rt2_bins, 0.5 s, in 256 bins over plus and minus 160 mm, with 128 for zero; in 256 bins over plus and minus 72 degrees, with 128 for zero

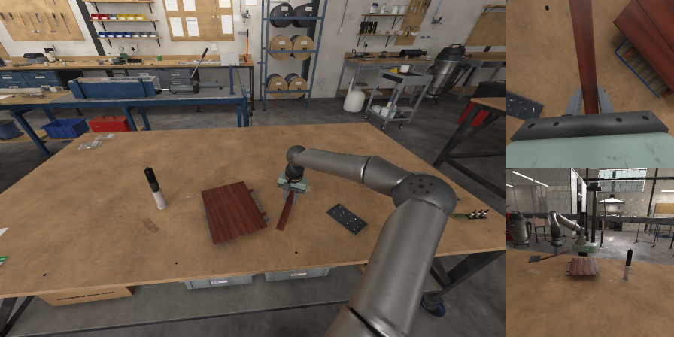R 578 -71 860, 0 0 -100, 47 88 0, 28. Base. Camera 19 142 1455, 80 -7 -60, -9 -100 0

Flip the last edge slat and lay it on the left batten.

0 169 201 126 128 129 182 205 128 128 128
